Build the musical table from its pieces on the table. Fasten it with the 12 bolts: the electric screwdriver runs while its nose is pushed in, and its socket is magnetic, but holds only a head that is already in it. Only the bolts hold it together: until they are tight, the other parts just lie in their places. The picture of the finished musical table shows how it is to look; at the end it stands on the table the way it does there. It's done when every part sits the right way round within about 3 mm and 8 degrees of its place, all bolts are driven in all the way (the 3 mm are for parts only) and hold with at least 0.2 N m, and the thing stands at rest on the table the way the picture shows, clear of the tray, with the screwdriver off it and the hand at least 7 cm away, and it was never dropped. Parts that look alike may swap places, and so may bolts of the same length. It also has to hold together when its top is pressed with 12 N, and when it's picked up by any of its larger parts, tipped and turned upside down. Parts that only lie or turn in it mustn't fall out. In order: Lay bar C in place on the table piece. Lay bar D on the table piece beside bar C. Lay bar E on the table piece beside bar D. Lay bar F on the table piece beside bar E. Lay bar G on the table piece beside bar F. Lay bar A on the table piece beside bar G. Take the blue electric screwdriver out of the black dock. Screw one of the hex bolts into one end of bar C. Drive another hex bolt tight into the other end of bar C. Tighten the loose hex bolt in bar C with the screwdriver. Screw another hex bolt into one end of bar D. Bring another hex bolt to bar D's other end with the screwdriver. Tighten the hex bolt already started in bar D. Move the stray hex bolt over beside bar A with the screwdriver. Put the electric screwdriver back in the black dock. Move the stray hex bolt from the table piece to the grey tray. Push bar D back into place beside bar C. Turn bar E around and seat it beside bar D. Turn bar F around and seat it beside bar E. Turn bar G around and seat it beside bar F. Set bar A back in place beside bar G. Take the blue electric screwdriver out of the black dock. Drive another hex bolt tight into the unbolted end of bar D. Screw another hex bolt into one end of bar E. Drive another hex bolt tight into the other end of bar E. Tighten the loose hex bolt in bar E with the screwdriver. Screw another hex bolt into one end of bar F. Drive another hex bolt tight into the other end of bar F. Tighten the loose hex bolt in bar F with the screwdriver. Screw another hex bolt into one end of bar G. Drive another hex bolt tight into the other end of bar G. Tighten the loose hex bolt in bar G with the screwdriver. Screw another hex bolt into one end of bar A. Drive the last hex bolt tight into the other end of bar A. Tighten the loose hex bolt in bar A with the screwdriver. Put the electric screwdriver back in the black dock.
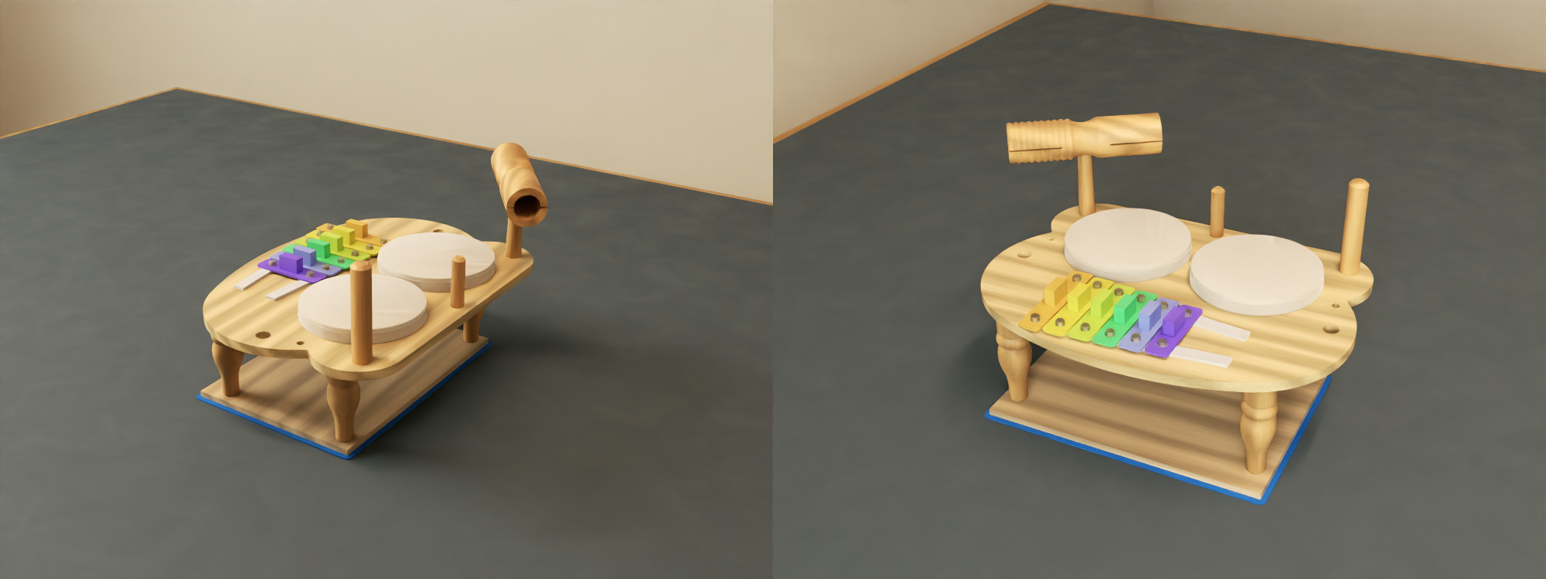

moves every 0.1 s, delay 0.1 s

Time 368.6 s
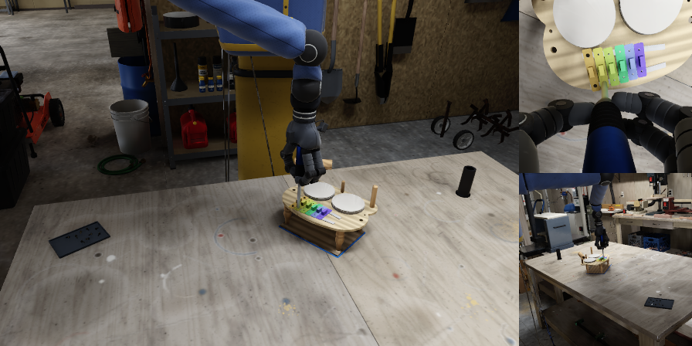C530 R527651503498600496554498416012t500480658i515515659m485514659e434519532

R500495501i500485491
R501495500
hold
R501498501
hold
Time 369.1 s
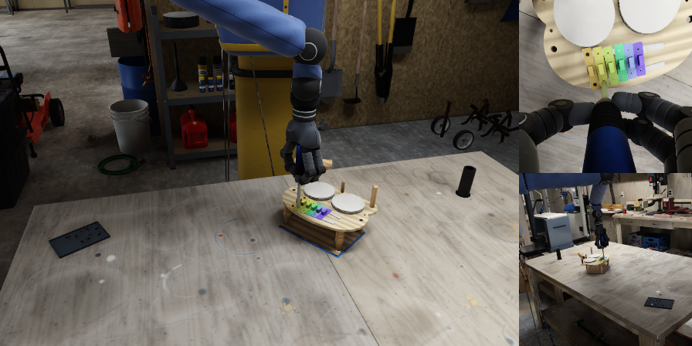C530 R527650503498600496554497416012t500480658i515515659m485514659e434519532

hold
hold
hold
R501494501
R499485501
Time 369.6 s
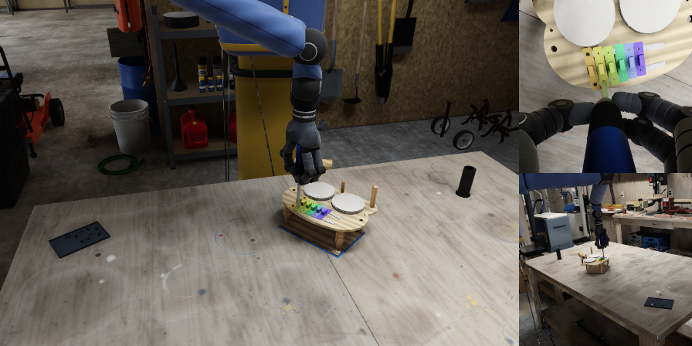C530 R526650503498600496554498416012t500480658i515515659m485514659e434519532

R492480500500499501500
R478482499500498501500e480486503
R464489498500496500500
R455497496500495500500
R452503497501495500500e460498509
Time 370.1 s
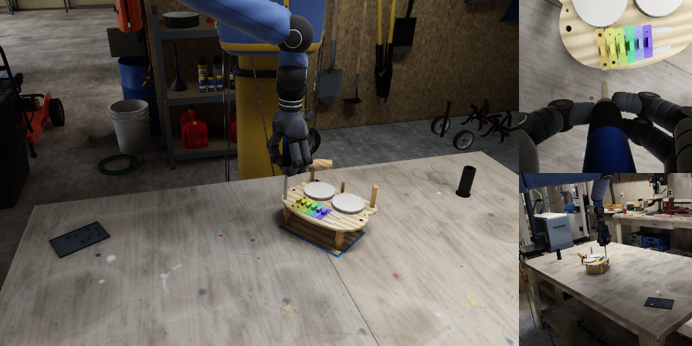C530 R514643502497600495558497418012t500480658i515515659m485514659e424513533

R452505497501494500500
R454505498500493500500
R454506498500493500500e462500513
R454503496500492500500
R452502497500492501500e464497515
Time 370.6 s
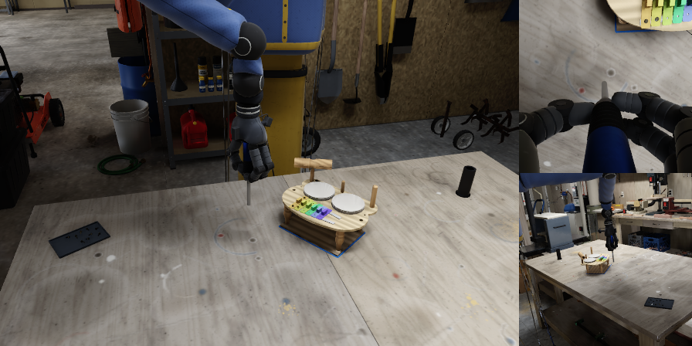C530 R488647500499600495568497426012t500480658i515515659m485514659e402511540

R452501496500492500500
R452503496500491500500m500489494e467498516
R454504496500491500500
R453505498500491500500
R451506500500491500500e469500519
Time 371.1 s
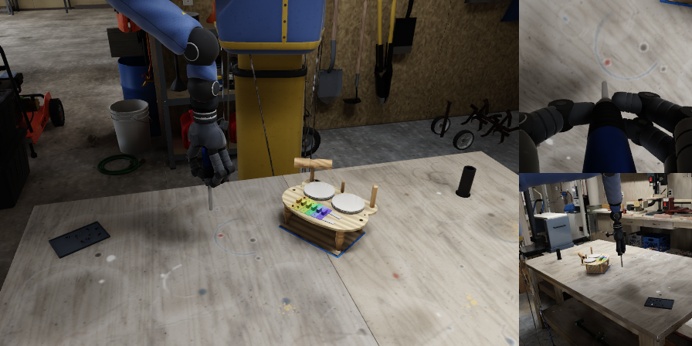C530 R461649497500600495579497439012t500480658i515515659m485514659e383509549

R450504499500491500500
R451503498500491501500
R453503495500491501500
R454503495500491500500e471514522
R455503497500491500500
